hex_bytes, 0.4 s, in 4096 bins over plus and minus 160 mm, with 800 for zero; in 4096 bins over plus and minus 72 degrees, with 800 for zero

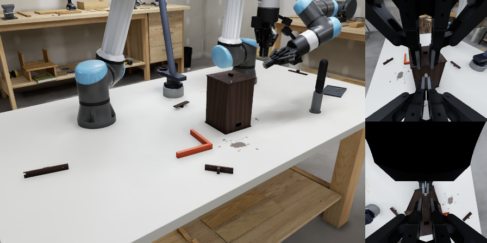R 297 261 1195, 0 100 0, 30 0 -96, 13. L 326 312 1206, -87 43 -26, -29 -1 96, 2. Camera 544, 0 42 91, 100 0 0

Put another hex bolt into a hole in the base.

800800800800800800D948058008227F6805809FFF
